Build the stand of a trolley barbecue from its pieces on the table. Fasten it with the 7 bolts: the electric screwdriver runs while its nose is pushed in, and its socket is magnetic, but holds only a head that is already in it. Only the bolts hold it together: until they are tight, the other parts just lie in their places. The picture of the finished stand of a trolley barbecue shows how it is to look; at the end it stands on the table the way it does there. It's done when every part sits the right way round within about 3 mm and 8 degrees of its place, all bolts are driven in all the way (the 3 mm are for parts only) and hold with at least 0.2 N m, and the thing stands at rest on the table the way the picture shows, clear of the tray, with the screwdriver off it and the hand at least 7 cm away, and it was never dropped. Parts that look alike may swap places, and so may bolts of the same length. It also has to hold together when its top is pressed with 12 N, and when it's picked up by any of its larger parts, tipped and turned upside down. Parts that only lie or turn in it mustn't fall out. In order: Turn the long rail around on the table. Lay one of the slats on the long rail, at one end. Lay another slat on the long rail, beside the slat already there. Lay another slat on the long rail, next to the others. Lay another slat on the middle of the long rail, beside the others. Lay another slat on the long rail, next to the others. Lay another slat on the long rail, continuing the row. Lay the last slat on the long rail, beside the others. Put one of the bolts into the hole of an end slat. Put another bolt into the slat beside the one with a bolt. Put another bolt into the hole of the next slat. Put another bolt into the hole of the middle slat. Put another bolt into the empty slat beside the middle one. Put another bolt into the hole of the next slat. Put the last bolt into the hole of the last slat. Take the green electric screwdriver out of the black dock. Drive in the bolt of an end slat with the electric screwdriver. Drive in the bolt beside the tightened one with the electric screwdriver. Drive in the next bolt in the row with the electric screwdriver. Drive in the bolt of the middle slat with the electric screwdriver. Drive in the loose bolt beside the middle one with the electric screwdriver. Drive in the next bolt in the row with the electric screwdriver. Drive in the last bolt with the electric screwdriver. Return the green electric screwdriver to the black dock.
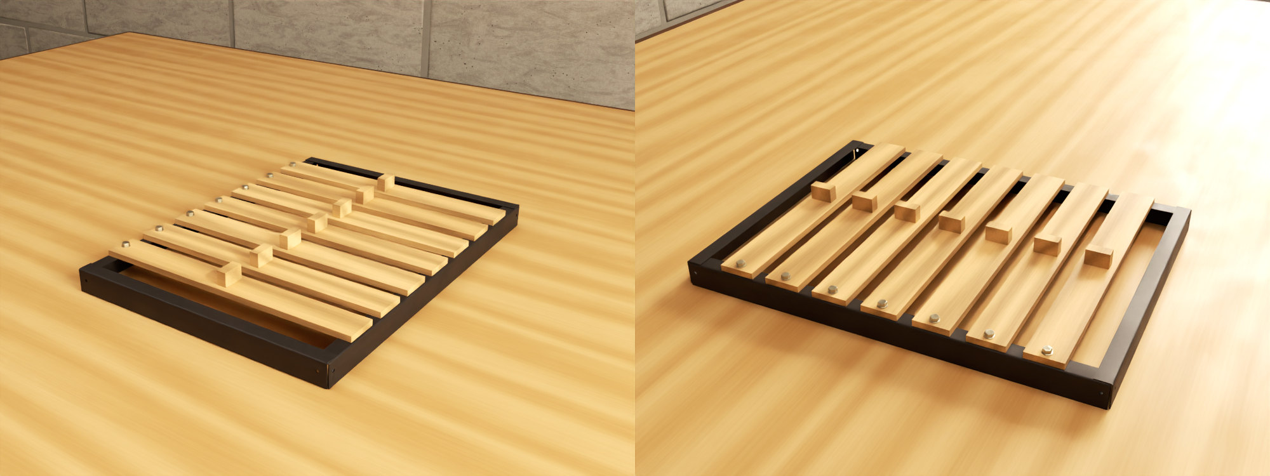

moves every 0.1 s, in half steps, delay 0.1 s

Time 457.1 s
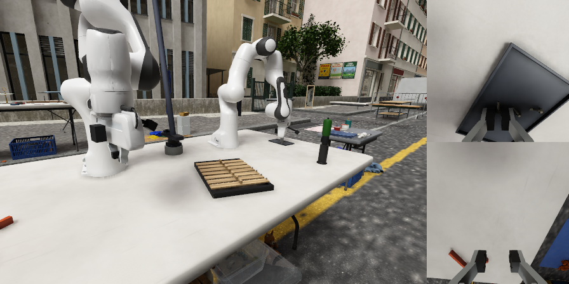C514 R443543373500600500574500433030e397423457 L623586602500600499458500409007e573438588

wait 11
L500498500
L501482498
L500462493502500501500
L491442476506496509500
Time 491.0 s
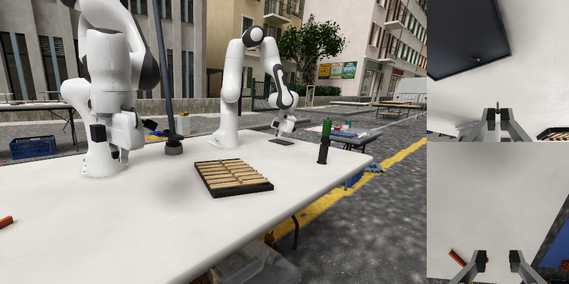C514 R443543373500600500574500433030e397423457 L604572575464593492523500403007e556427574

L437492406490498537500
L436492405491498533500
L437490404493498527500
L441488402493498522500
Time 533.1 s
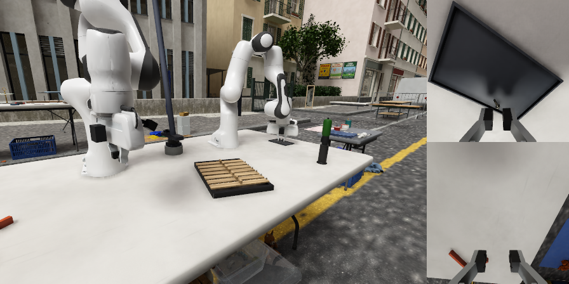C514 R443543373500600500574500433030e397423457 L618581590500600500592500460013e567432578

hold
L500498500
hold
hold
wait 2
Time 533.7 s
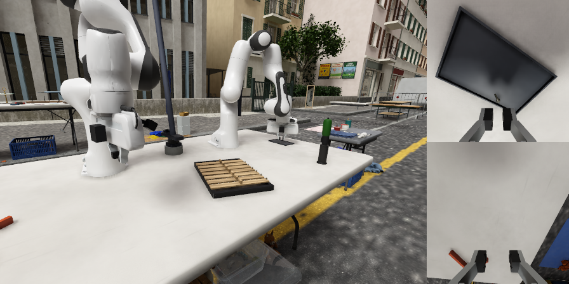C514 R443543373500600500574500433030e397423457 L618579590500600500592500460013e566432577

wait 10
L500500500500500500509
L500502500500504500500
L502502501500510500500
L503502500500520500500
L501502498500528500500
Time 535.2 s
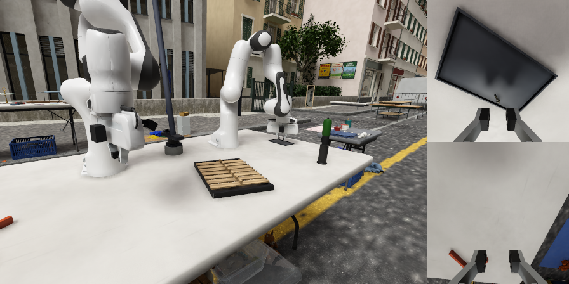C514 R443543373500600500574500433030e397423457 L618580591500600500590500456022e566432578

L501504498500532500500
L500504500500534500500
L502504501500536500500
L500504503500536500500
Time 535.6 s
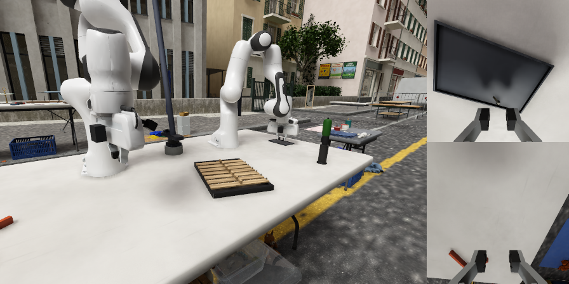C514 R443543373500600500574500433030e397423457 L618580590500600500576500435022e567432579

L500504503500536500500
L500502500500536500500
L500502500500536500500
L503504500500536500500
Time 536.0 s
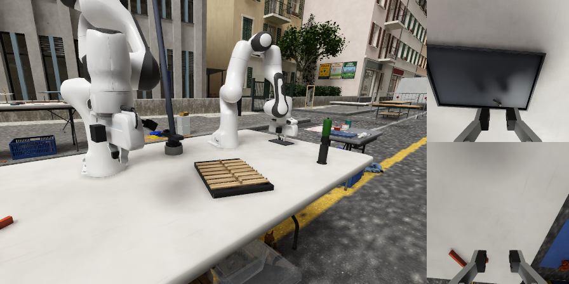C514 R443543373500600500574500433030e397423457 L618581591500600500556500417022e567433581

L502504501500536500500
L500504500500536500500
L500504500500534500500
L501504498500534500500
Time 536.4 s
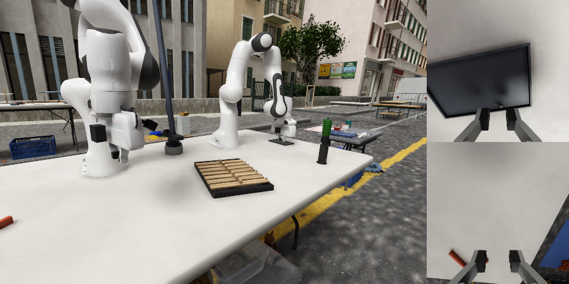C514 R443543373500600500574500433030e397423457 L618582591500600500532500405022e568433583

L501504498498534499500
L503502500498530499500
L502508501500522500500
L501512498500514500500
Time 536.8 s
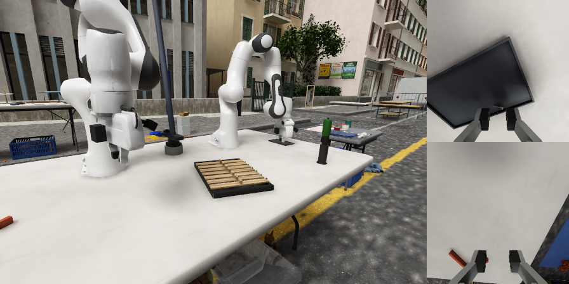C514 R443543373500600500574500433030e397423457 L619583591500600500509500400022e569434584

L498514499
L500510500
L500506500
L500506500
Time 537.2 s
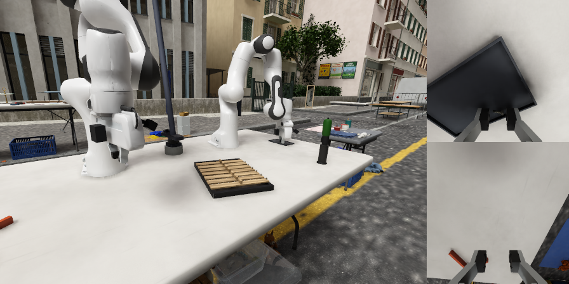C514 R443543373500600500574500433030e397423457 L619585591500600500505500400022e571436585

L500504500
L500504500
L500506500
hold
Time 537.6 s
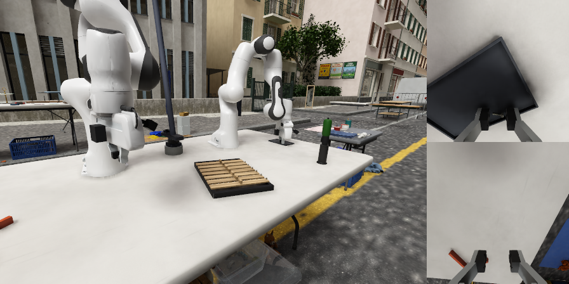C514 R443543373500600500574500433030e397423457 L619586591500600500505500400022e571436585

hold
hold
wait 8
L500498500
L500486500
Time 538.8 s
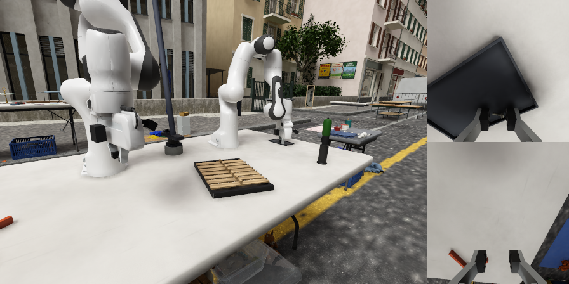C514 R443543373500600500574500433030e397423457 L619585591500600499505499400022e571436585

L500474500
L500466500
L500472500
hold
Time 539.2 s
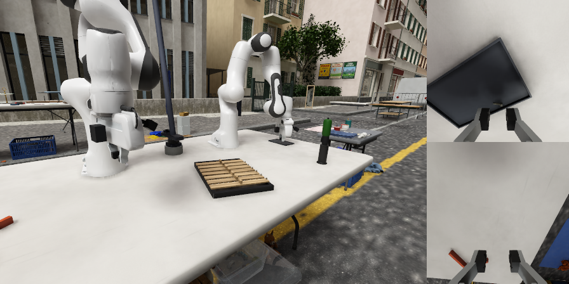C514 R443543373500600500574500433030e397423457 L619580590500600500505500400022e565432584

hold
hold
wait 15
L500508500
L501518498500498500500
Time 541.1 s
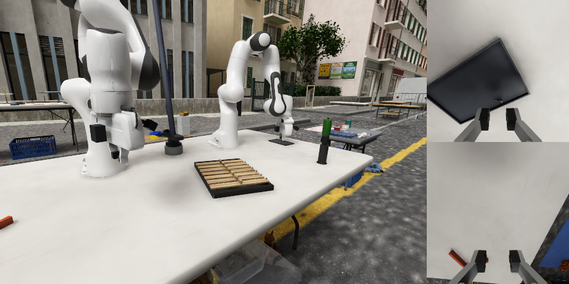C514 R443543373500600500574500433030e397423457 L619580590500600500505500400022e565432584

L501524498
L501522498501498498500
L500518500
L498512499
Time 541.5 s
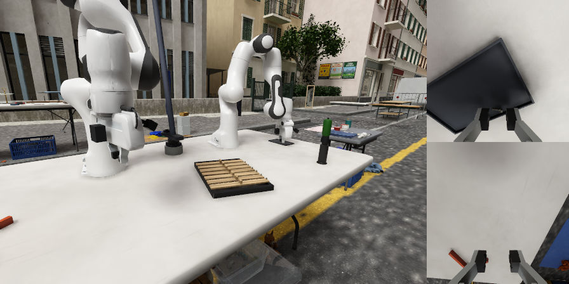C514 R443543373500600500574500433030e397423457 L619584590500600500507500400022e570435584

L499506502500500500500
L499504502
L500504500
hold
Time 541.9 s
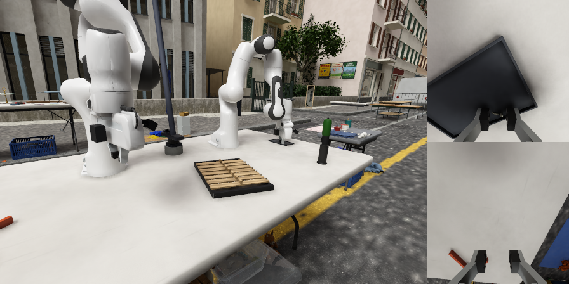C514 R443543373500600500574500433030e397423457 L619585590500600500507500400021e571436584

L500504500
L502504501
hold
hold
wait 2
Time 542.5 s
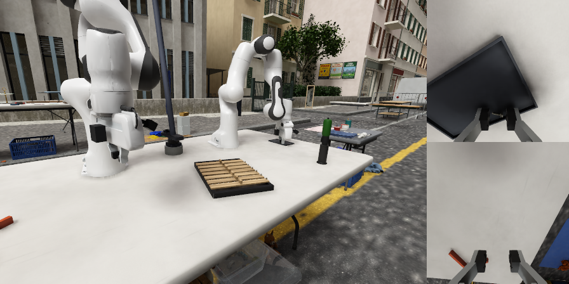C514 R443543373500600500574500433030e397423457 L619586590500600500506500400022e571436585

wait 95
L500496500
L500490500
L500490500500492500500
L500496500500484500500
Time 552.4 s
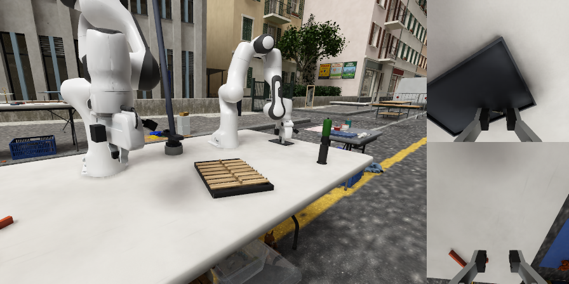C514 R443543373500600500574500433030e397423457 L619584590500600500509500400022e570435584

L499498502500474500500
L497498500500468500500
L497498500500464500500
L497500500500462500500
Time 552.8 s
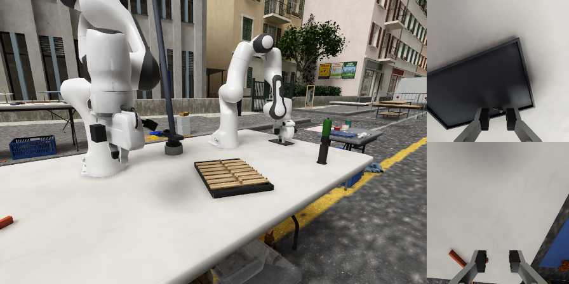C514 R443543373500600500574500433030e397423457 L618584590500600500530500405022e570435583

L499500502500466500500
L498500499502472501500
L498504499502480501500
L500506500500488500500
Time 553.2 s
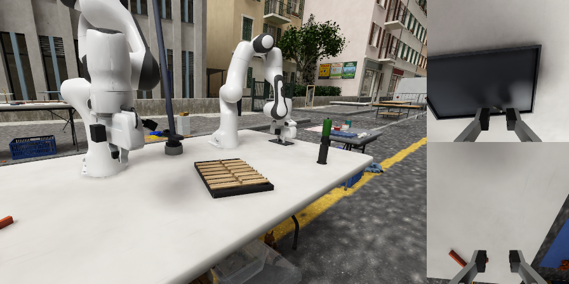C514 R443543373500600500574500433030e397423457 L618584590500600500550500413022e570435581

L499508502
L498504499
L498504499
L500502500
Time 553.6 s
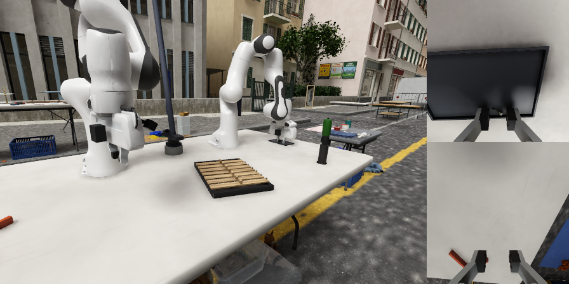C514 R443543373500600500574500433030e397423457 L618585590500600500552500414022e571435581

L502502501
hold
L502502501
L500502500
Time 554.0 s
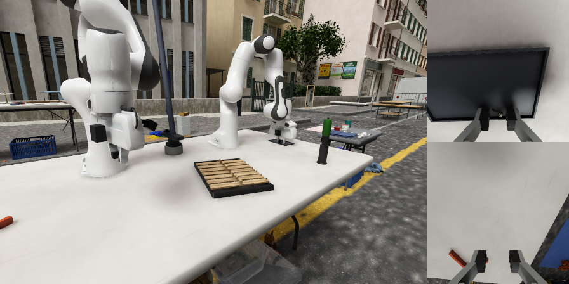C514 R443543373500600500574500433030e397423457 L618586590500600500552500414022e572436581

L500502500
hold
L502502501
hold
hold
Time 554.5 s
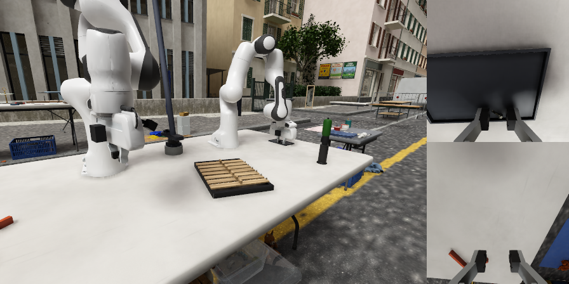C514 R443543373500600500574500433030e397423457 L618586591500600500552500414022e572436582

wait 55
L500500500500500500497
hold
hold
L500500500500500500497
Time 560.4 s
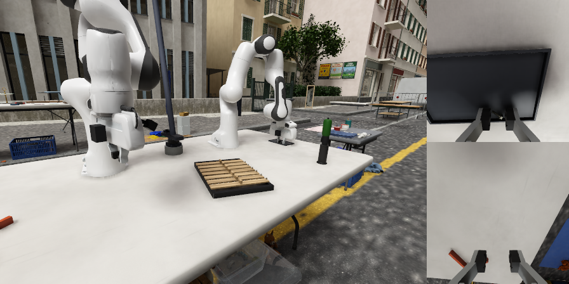C514 R443543373500600500574500433030e397423457 L618586591500600500552500414019e572436582

hold
L500500500500500500497
hold
L500500500500500500497
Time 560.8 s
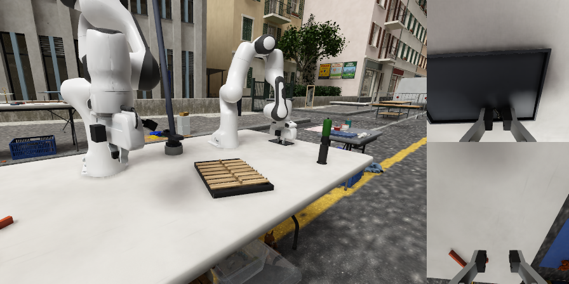C514 R443543373500600500574500433030e397423457 L618586591500600500552500414013e572436582

hold
L500500500500500500497
hold
hold
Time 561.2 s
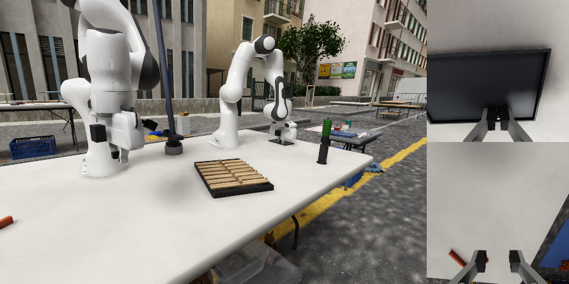C514 R443543373500600500574500433030e397423457 L618586591500600500552500414006e572436582

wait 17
L503498502
L510494510e496498509
L517494515
L523498517
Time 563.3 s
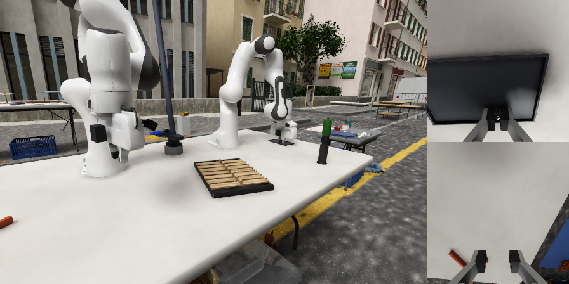C514 R443543373500600500574500433030e397423457 L620585592500600500552500414006e572436583

L520502513
L516502509
L508502503
hold
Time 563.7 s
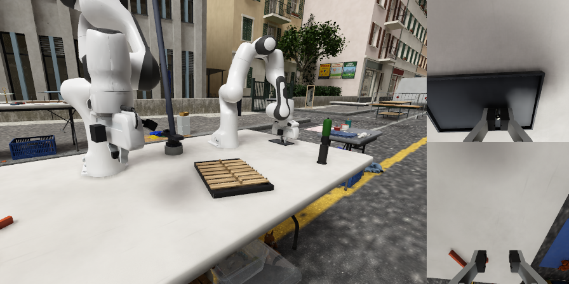C514 R443543373500600500574500433030e397423457 L623586594500600500552500414006e573437584

L500502500
L498502499
hold
hold
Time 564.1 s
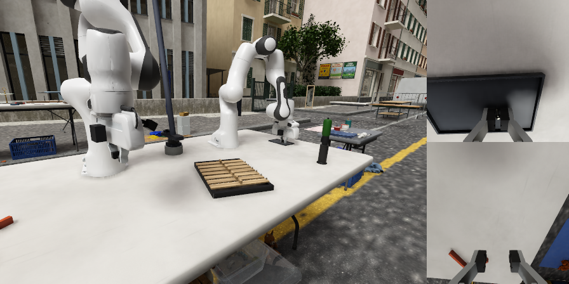C514 R443543373500600500574500433030e397423457 L623586594500600500552500414006e574437584

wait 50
L500500500500500500508
hold
hold
hold
hold
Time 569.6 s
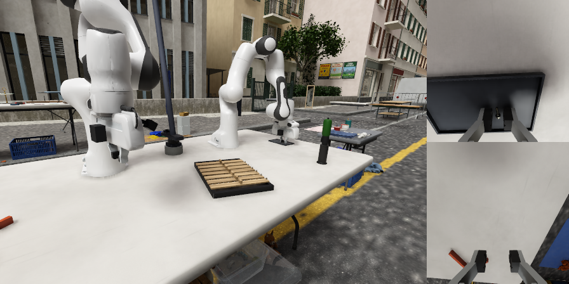C514 R443543373500600500574500433030e397423457 L623586594500600500552500414014e574437584

hold
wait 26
L500500497500498500500
L498500496500492500500
L495500494500488500500
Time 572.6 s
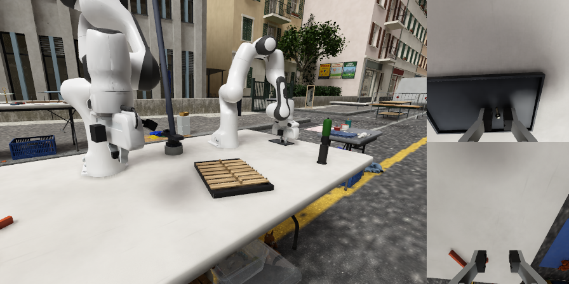C514 R443543373500600500574500433030e397423457 L623586594500600500553500415014e574437584

L491500496500484500500
L491500496500484500500
L494500498500488500500
L498500499500494500500
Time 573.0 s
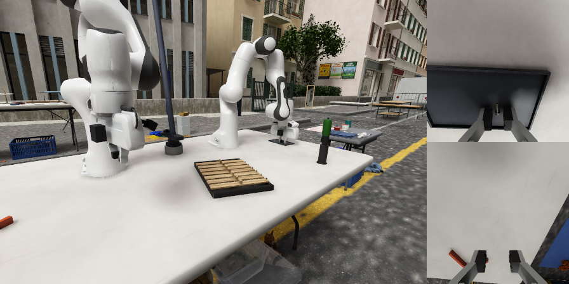C514 R443543373500600500574500433030e397423457 L622586593500600500562500421014e573437582

hold
L500502500
hold
hold
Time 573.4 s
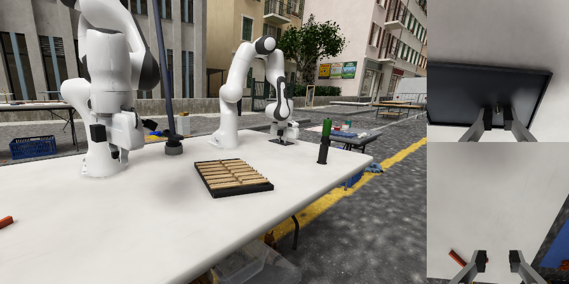C514 R443543373500600500574500433030e397423457 L621586593500600500563500422014e573437582

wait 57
L500500500500500500495
hold
hold
L500500500500500500497
